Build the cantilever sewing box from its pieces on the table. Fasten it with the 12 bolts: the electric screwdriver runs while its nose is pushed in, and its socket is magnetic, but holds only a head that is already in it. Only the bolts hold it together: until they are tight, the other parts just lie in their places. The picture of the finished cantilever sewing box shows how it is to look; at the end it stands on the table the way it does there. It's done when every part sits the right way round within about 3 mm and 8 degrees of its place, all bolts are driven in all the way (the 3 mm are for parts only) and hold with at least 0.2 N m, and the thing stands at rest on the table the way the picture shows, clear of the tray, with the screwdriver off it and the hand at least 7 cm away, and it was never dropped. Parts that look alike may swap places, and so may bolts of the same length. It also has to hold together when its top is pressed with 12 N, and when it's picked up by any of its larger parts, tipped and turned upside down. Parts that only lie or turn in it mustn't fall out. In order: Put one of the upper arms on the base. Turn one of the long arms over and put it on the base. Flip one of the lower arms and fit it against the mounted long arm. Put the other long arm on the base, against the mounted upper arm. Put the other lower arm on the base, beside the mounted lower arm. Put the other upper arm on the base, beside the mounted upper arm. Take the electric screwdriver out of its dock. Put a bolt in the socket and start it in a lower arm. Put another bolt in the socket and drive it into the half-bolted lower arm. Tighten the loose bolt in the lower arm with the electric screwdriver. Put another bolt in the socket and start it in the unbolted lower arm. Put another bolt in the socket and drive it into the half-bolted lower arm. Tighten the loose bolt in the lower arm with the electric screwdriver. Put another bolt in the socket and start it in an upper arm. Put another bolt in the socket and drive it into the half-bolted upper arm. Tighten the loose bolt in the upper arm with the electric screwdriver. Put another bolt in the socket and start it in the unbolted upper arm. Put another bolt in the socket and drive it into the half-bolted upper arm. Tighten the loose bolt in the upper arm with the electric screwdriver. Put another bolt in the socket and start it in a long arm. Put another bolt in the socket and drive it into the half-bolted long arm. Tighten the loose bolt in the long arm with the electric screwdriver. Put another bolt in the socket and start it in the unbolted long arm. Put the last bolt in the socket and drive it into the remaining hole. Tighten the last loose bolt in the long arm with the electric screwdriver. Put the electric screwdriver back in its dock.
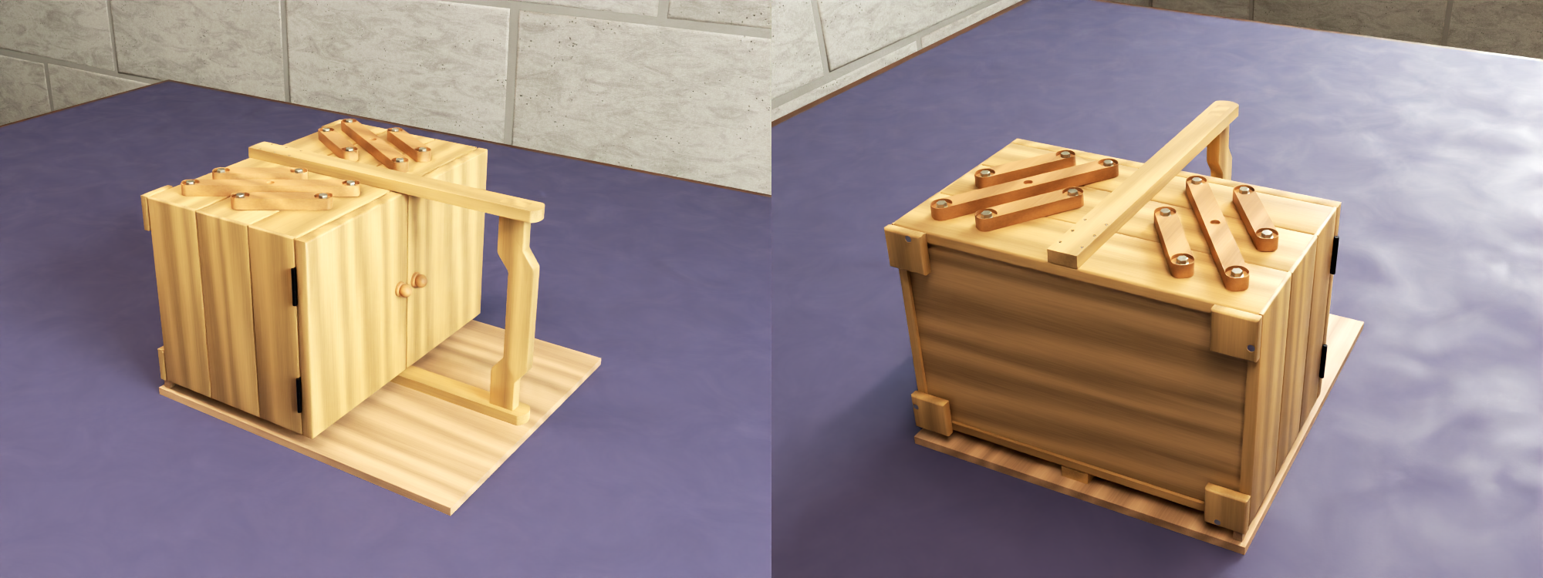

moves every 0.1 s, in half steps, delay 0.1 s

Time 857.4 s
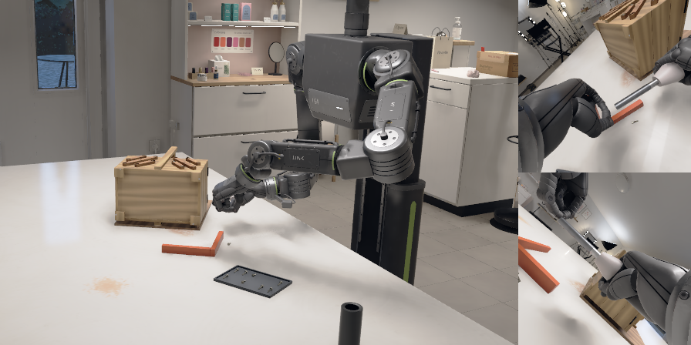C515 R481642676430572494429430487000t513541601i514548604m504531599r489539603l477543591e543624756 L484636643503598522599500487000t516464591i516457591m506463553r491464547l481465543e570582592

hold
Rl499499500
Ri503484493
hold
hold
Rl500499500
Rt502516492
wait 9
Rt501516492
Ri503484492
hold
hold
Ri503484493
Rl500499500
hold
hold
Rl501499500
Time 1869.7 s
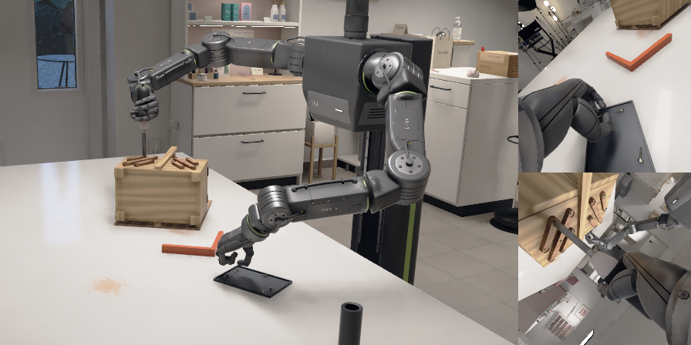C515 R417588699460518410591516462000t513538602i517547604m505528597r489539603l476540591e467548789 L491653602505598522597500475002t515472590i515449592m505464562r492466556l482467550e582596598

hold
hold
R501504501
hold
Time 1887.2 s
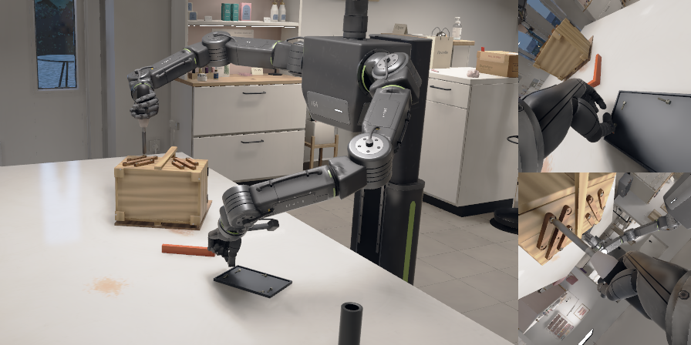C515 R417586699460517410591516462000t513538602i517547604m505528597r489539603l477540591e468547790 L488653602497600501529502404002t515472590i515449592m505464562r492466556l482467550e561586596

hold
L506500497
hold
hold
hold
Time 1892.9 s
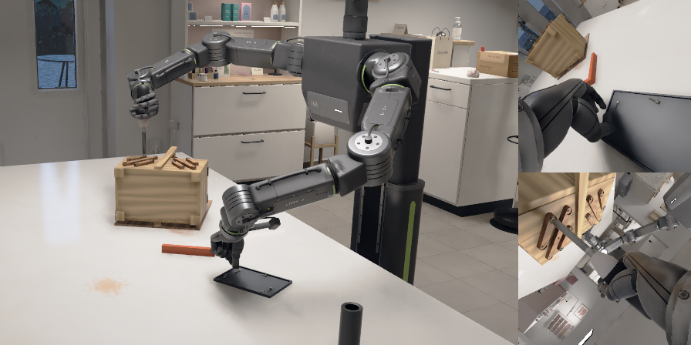C515 R417586699460517410591516462000t513539602i517547604m505528597r489539603l476540591e468547790 L490654602500600499534500406002t515472590i515449592m505464562r492466556l482467550e563586595

L518508519501460501500
L519510518501458501500
L516510517501462501500
L514510515501468501500
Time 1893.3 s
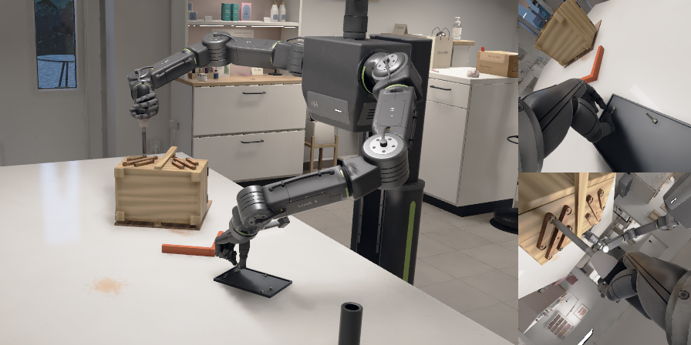C515 R417586699460517410591516462000t513539602i517547604m505528597r489539603l476540591e468547790 L492655604500600499554500416002t515472590i515449592m505464562r492466556l482467550e571586593

Rt498511496l501498499 L511510512501478501500
L507510504
L504510502
Rl500499500 L503508500
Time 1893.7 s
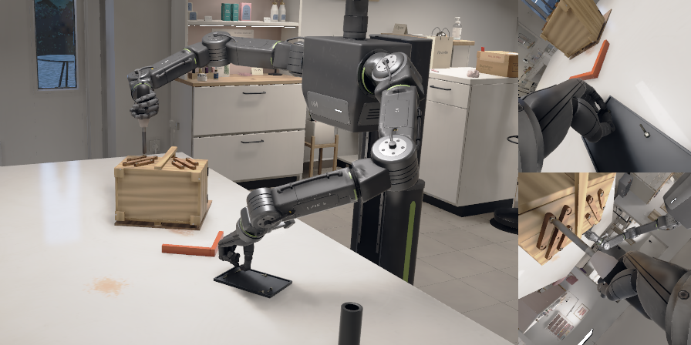C515 R417586699460517410591516462000t513538602i517547604m505528597r489539603l477539591e468547790 L493657606499600500562500422002t515472590i515449592m505464562r492466556l482467550e574587593

L504504496
L507502490
L510500488
L507498487
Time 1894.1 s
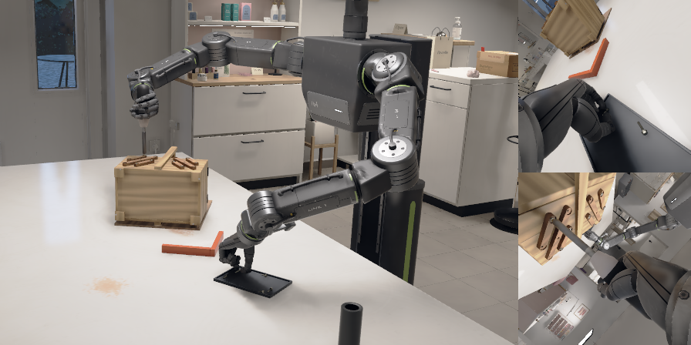C515 R417586699460517410591516462000t513538602i517547604m505528597r489539603l476540591e468547790 L494658605499600500562500422002t515472590i515449592m505464562r492466556l482467550e575587593

L506498489
L505500490
L503500489
L502500490
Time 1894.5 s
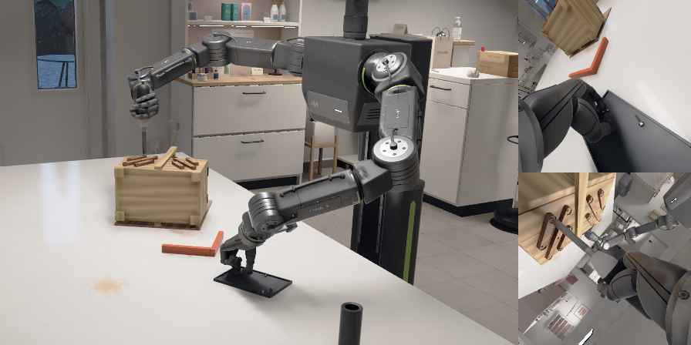C515 R417586699460517410591516462000t513538602i517547604m505528597r489539603l476540591e468547790 L494658603499600500562500422002t515472590i515449592m505464562r492466556l482467550e575587593

L500498489
L499498490
hold
Rl501498499
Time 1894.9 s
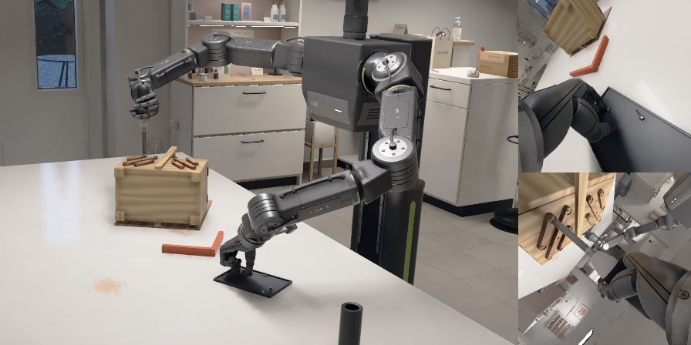C515 R417586699460517410591516462000t513538602i517547604m505528597r489539603l476540591e468547790 L494658601499600500562500422002t515472590i515449592m505464562r492466556l482467550e574587593

L501498499
hold
hold
Rl500499500
L503500500
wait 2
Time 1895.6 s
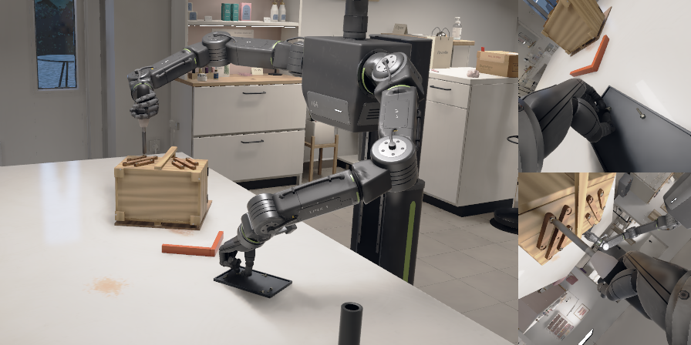C515 R417586699460517410591516462000t513538602i517547604m505528597r489539603l476540591e468547790 L494658601499600500562500422002t515472590i515449592m505464562r492466556l482467550e574587593

Rm501500500
hold
hold
Rm500498499 L503494500499498499500
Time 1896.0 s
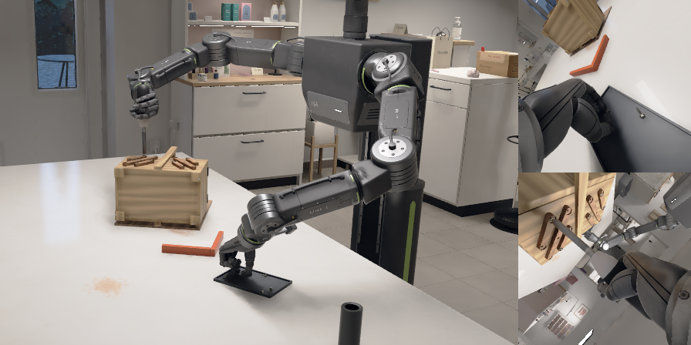C515 R417586699460517410591516462000t513538602i517547604m505528597r489539603l476540591e468547790 L494658601499600500562500422002t515472590i515449592m505464562r492466556l482467550e574587593

L501490501500498497500
L501486501499494493500
Rm500499499 L501486501496488487500e489482494
L500488500493482481500
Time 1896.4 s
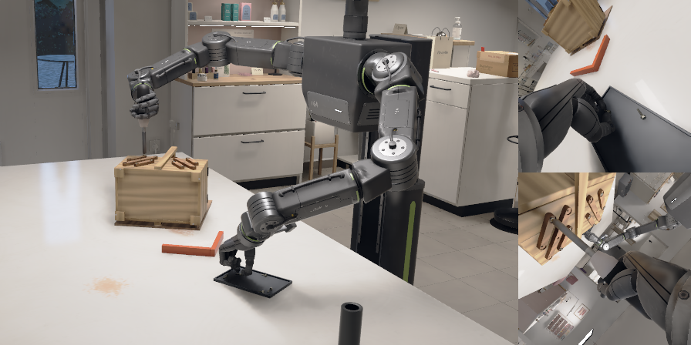C515 R417586699460517410591516462000t513538602i517547604m505528597r489539603l476540591e468547790 L494657601502600499564498423002t515472590i515449592m505464562r492466556l482467550e574586592

Rl501498499 L501490499492476474500
L501492499489470471500
L500494500488466470500
L500496500488464473500
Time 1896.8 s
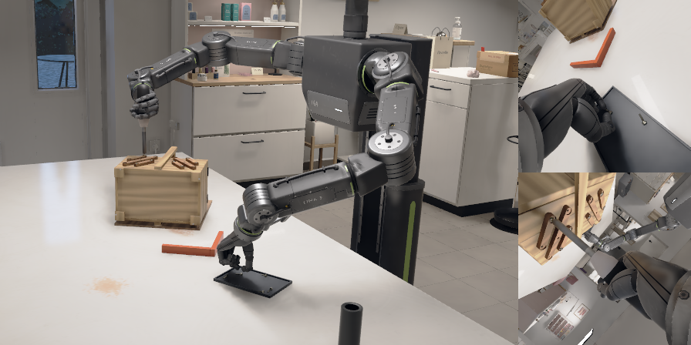C515 R417586699460517410591516462000t513538602i517547604m505528597r489539603l477539591e468547790 L494656600516599496573485433002t515472590i515449592m505464562r492466556l482467550e571583592

Rl500499500 L500496500487462474500
L501496499485462478500
L501496499484460480500
L501498499484460483500
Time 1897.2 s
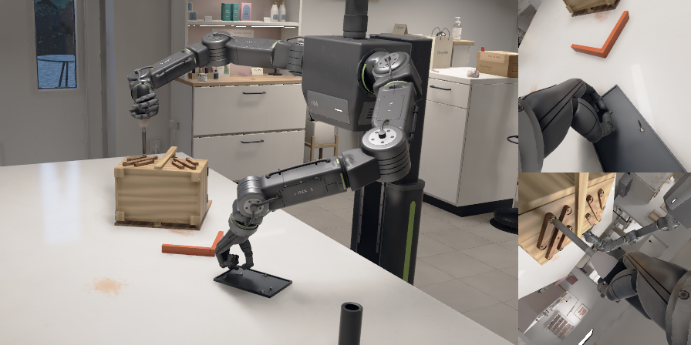C515 R417586699460517410591516462000t513538602i517547604m505528597r489539603l476540591e468547790 L494655600532595494582470451002t515472590i515449592m505464562r492466556l482467550e568581591

Rt497512495 L501498499483458485500
L501498499482458490500
L501496499482456492500
L501496499482456495500
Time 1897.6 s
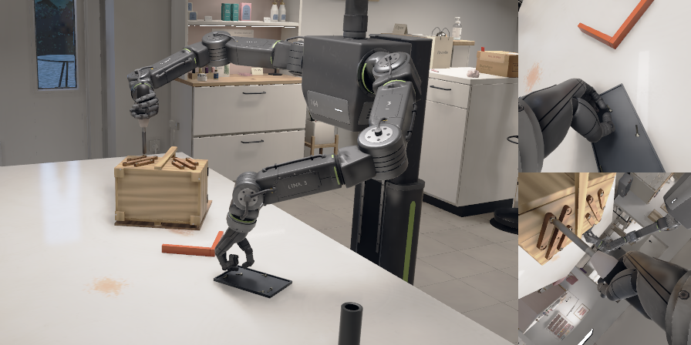C515 R417586699460517410591516462000t513539602i517547604m505528597r489539603l476540591e468547790 L495655600541591493588459475002t515472590i515449592m505464562r492466556l482467550e567580591

L504496499482456498500
L504496499480456502500e500494497
L504496499483456505500
L504496499484456509500
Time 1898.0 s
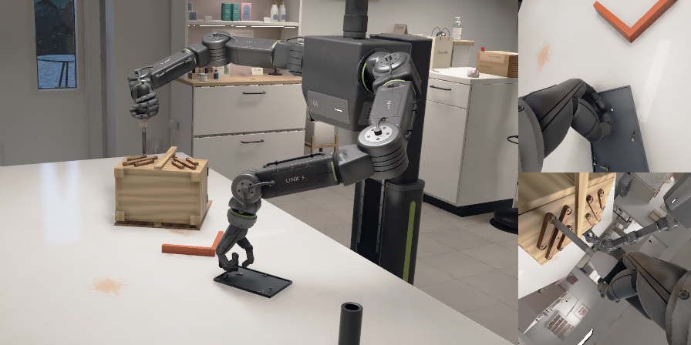C515 R417586699460517410591516462000t513539602i517547604m505528597r489539603l476540591e468547790 L495654600543590495590457502002t515472590i515449592m505464562r492466556l482467550e567580591

L506496497484458512500
L507496499484458515500
L507496499487458518500
L507496499488458519500
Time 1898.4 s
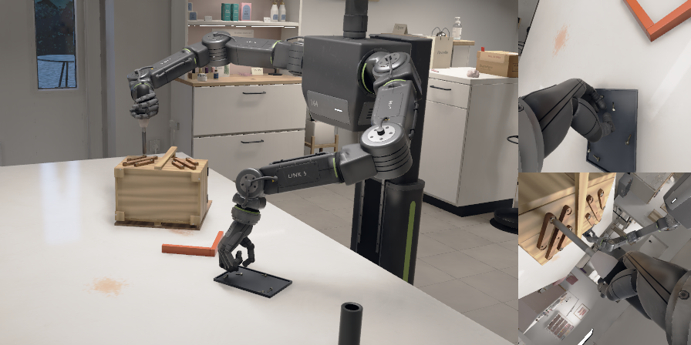C515 R417586699460517410591516462000t513539602i517547604m505528597r489539603l476540591e468547790 L495654599538592496589464528002t515472590i515449592m505464562r492466556l482467550e570580591

L507496499489460524500
L507496499491460525500
L509494497492462527500
L509496497495464530500
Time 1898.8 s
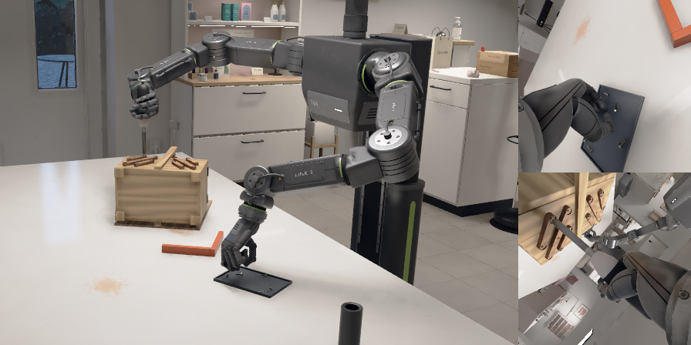C515 R417586699460517410591516462000t513539602i517547604m505528597r489539603l476540591e468547790 L495654599526596498584478550002t515472590i515449592m505464562r492466556l482467550e574582591

L509496497496464531500
L509496497498468532500
L507498499498472530500
Rl501498499 L507498499499478523500
